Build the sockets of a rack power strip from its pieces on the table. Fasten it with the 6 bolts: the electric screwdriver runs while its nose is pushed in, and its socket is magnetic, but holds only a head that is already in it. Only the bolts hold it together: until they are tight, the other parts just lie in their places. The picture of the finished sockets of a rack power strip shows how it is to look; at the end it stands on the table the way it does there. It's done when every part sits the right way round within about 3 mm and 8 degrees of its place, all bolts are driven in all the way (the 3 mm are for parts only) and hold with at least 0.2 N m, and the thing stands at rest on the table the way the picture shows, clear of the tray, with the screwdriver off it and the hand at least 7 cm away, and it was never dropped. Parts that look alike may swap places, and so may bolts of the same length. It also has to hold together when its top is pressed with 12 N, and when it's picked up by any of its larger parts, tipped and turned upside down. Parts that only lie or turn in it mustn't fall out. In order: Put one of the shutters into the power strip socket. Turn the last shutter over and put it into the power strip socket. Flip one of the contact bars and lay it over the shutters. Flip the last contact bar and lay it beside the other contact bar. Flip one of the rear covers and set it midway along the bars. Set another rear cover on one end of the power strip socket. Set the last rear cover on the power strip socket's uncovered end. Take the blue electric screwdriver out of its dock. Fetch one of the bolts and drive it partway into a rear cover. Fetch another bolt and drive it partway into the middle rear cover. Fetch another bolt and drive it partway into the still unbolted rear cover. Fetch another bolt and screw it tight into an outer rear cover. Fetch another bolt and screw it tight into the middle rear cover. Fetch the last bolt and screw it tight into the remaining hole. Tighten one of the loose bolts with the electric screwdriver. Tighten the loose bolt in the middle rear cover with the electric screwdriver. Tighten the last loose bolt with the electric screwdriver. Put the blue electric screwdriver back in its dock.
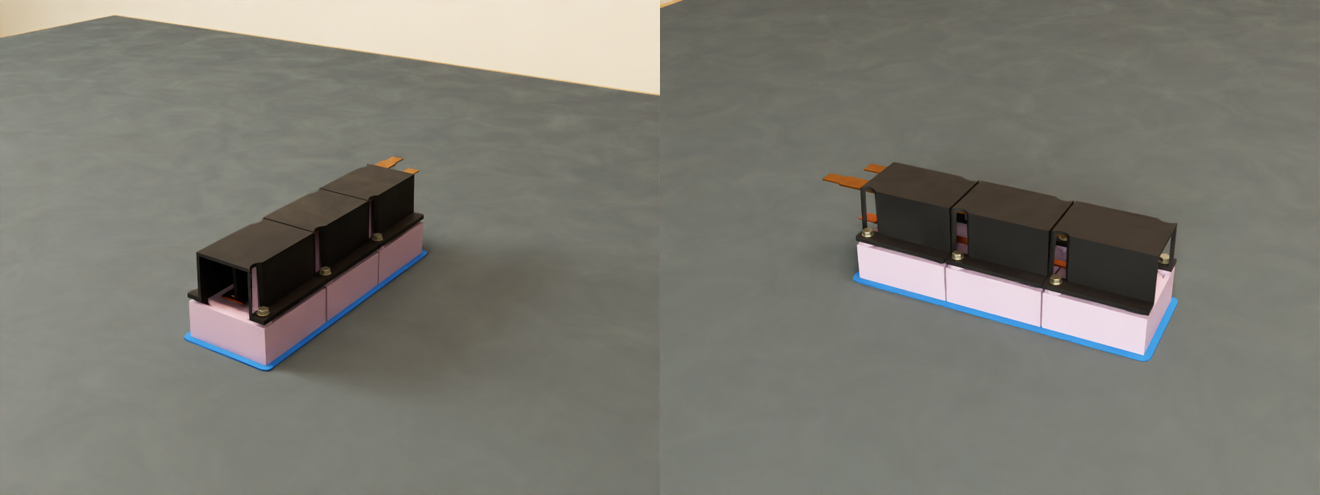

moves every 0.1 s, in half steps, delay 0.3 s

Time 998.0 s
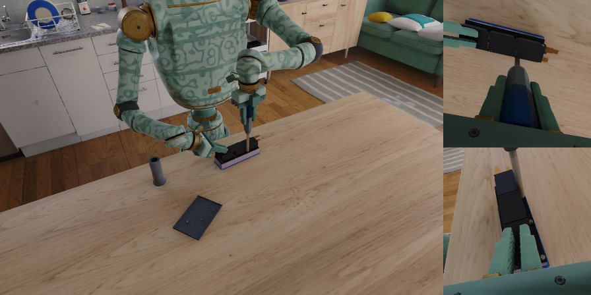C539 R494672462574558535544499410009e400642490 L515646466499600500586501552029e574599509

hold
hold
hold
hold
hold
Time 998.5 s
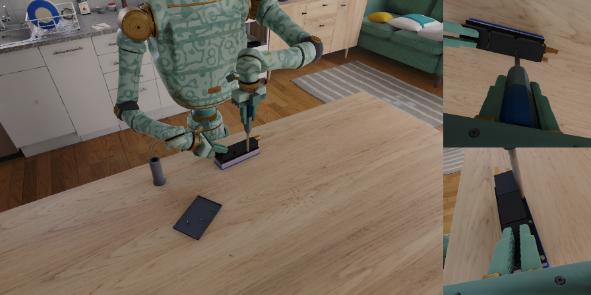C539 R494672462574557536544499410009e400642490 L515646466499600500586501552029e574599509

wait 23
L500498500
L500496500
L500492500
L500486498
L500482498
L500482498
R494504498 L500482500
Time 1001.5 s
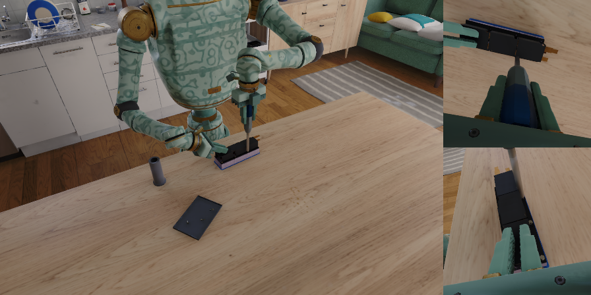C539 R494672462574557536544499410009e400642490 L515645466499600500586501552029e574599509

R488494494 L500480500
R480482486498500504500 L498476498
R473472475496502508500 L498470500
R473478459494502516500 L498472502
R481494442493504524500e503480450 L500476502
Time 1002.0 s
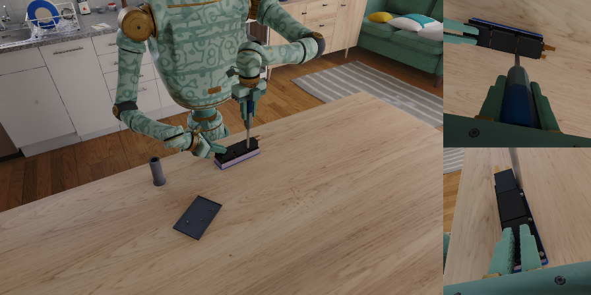C539 R492671461574558535544500410009e399642490 L516641465499600500586501552029e575595508

R486506432489506530500 L502484502
R488508430487506532500
R488508432487506532500
R486508430489506532500
R486508430489506532500e535478451
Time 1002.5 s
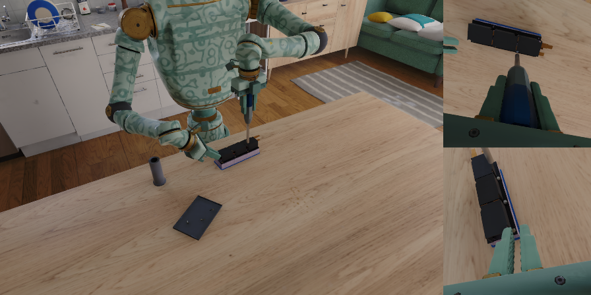C539 R487669447562574528540501408009e397637479 L515635465499600500586501552029e576590507

R486506430487506532500
R486504430487506532500
R486502428487506532500
R486502428487506532500
R486504428487506532500
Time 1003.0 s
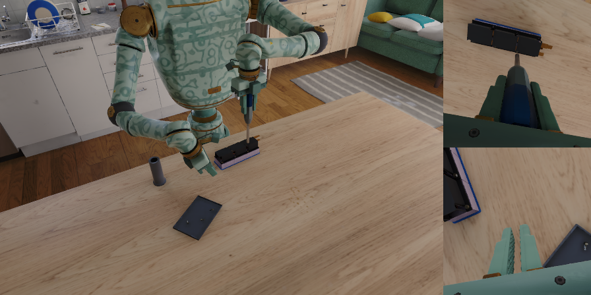C539 R484671428538591516535502406009e406630464 L515635465499600500586501552029e576590507

R488504428487506532500
R488506426487506532500
R491512442489504526500
R495522470492502514500
R498522492
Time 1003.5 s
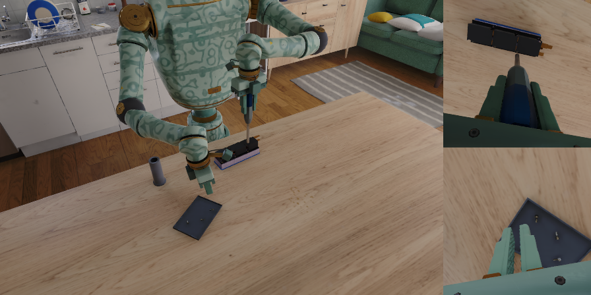C539 R480672408509599504529501404009e419622453 L515635465499600500586501552029e576590507

hold
hold
hold
hold
hold
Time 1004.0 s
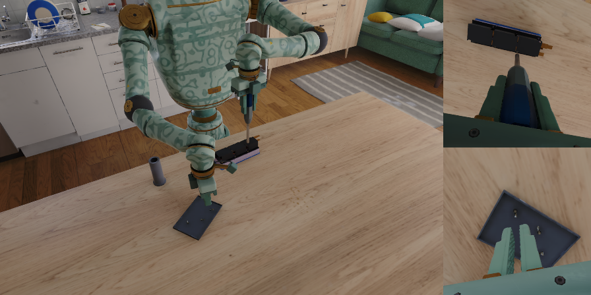C539 R479676402500600500527500404009e427618451 L515635465499600500586501552029e576590507

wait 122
R500508500
R500520500
R500532502
R500542500
R500538500
R502526502
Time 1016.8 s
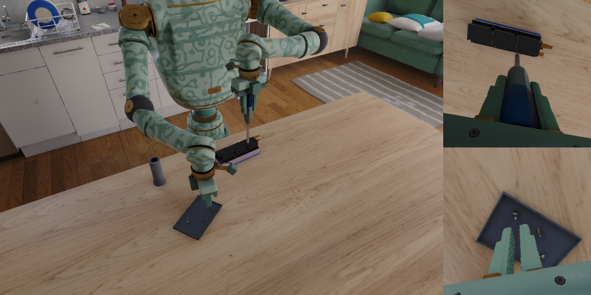C539 R480679402500600500527500404009e427619451 L515635465499600500586501552029e576590507

R500514502
R498508502
hold
hold
hold
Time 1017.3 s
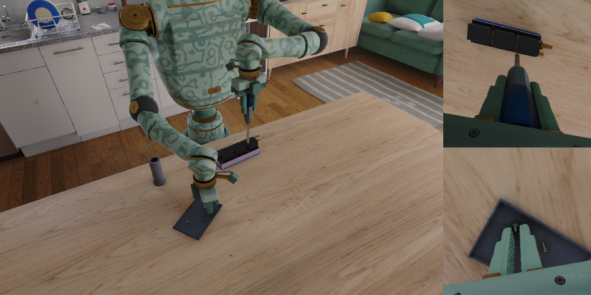C539 R480687402500600500527500404009e430620452 L516635465499600500586501552029e576590507

R500498500500498500503
R500498500500500500503
R500498500500500500496
hold
R500500502
hold
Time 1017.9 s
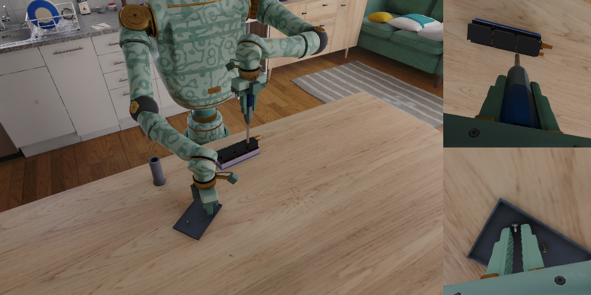C539 R480688402500600500528500404012e430620452 L515635465499600500586501552029e576590507

R500498502500500500493
hold
hold
hold
hold
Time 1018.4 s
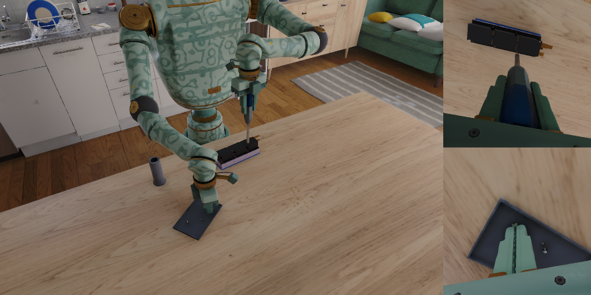C539 R480688402500600500528500404002e430620453 L515635465499600500586501552029e576590507

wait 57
R500494500 L498496500500496500500
R500480500 L498494498500488500500
R502464504500500498500 L498492498500478500500
R506450512502498494500 L498490496500468500500
R510450520506496488500 L498488496500464500500
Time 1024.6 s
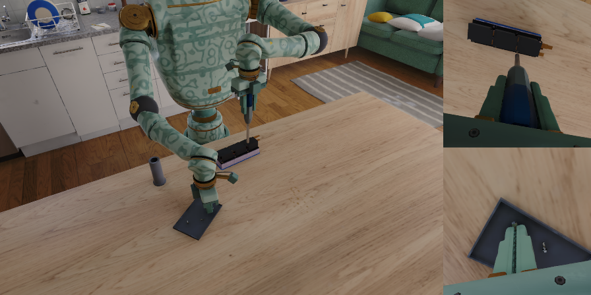C539 R480687402500600500528500404002e430620452 L515635465499600500584501554029e576590507

R517464528512494482500 L500488496500462500500e500486496
R521478536515494478500 L500486494500462500500
R523488537515492474500 L498486494500462500500
R523490535515492474500 L496486494500462500500
R523492537515492474500 L498486496500462500500
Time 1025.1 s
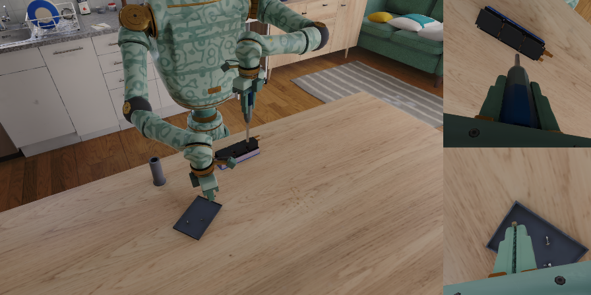C539 R483676407511599505531502405002e424621452 L516633464499600500564501577029e576586506

R525492537513492474500 L500486496500462500500
R523492537513494474500 L500486494500462500500
R521488538515494474500 L498486494500462498500
R521488538515492474500 L496488496500462500500
R521490538513492474500 L498488496500462500500
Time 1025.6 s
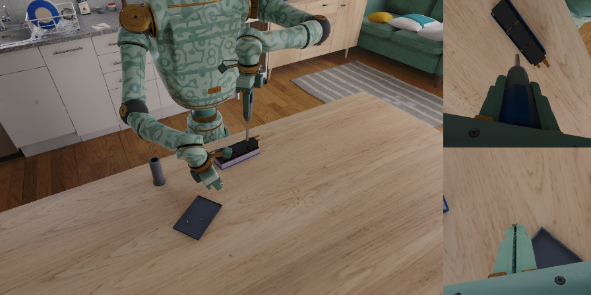C539 R489674417533592520539506408002e420624456 L516630462499600500532500595029e575580504

R523490537513492474500 L500488496500462500500e498486498
R521488538515492474500 L500486494500462500500
R521486538515492474500 L498488494500462500500
R521488540513492474500 L498486494500462500500
R521488540513492474500 L498486494500462500500
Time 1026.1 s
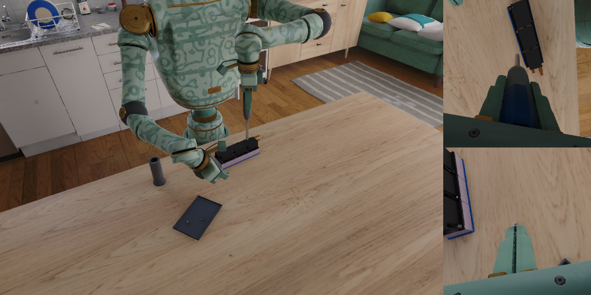C539 R495671426552578534547507412002e418628460 L516627461500600500496500600029e575574503

R521488538515492476500 L500486496500464500500
R521488538515492476500 L500486494498464500500
R521488538513492474500e513520524 L500486494498462500500
R519486540513494474500 L496486494500462500500
R517486540515494474500 L496488494500462500500
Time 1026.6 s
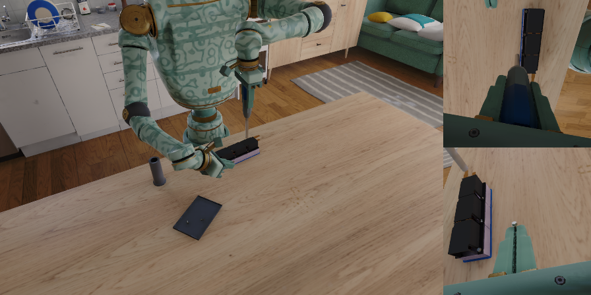C539 R500668436566558548555507417002e418632465 L516624460500600500462500592029e574569502

R517486538513492474500 L498486494500462500500
R519488538513492474500 L500486494500462500500
R519488538513492476500 L500488496500462500500
R523490537513492478500 L498488496500462500500
R529498541510494482500 L498486494500462500500
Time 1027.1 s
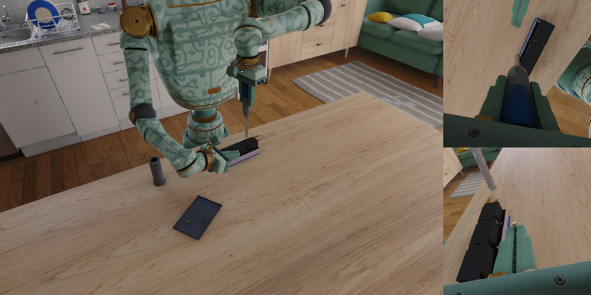C539 R505664446573534559562502421002e421636470 L516621458500600500431500573029e573563501

R533504541506496490500 L500490494500468500500
R529504529 L500502498500480500500
R518504516500500500500 L500508500500488500500
hold
R500500502
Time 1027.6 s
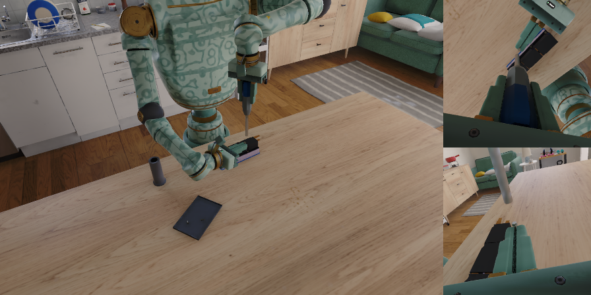C539 R512664457574517565566500425002e427639475 L516619457500600500412500547029e571558501

hold
hold
hold
hold
hold
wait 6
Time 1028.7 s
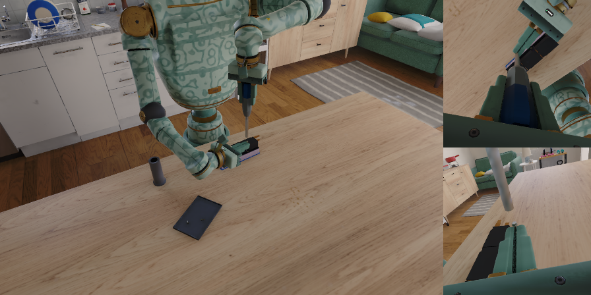C539 R514664458574517565566500425002e429639476 L516621457500600500410500543029e571558501

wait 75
L500498502500498500500
L500502502500490500500
L500508502500482500500
L502512502498476500500
L502514504498476500500e504508502
L502512504500482500500
L500510504500488500500
L498508502
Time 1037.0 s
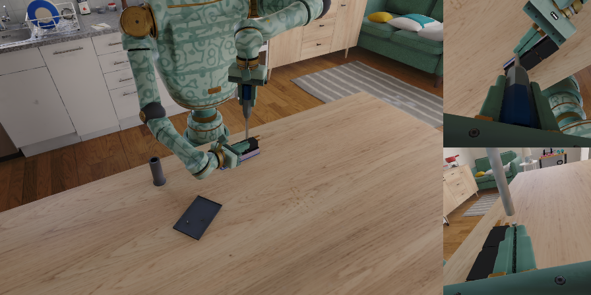C539 R514664458574517565566500425002e429639476 L516623458500600500405500532029e571558501

L498504502
L500500502
hold
hold
hold
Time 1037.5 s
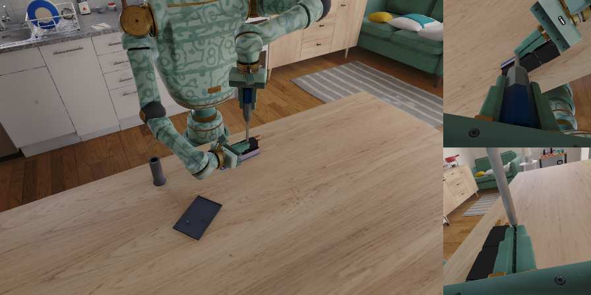C539 R514664458574517565566500425002e429638476 L516626458500600500403501523029e571560501

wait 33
L500498502502498500500
L500498502502490500500
L500498502502482500500
L498498502500478500500
L498498502500476500500
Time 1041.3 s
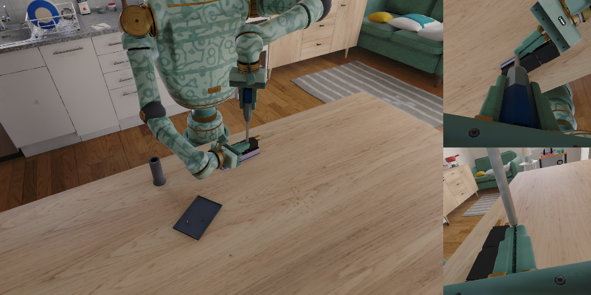C539 R514664458574517565566499425002e429638476 L516626458500600500402500521029e572560501

L498498502502476500500
L500498500502476500500
R500498500 L500498500500476500500
L500498502500482500500
L500496504500502500500
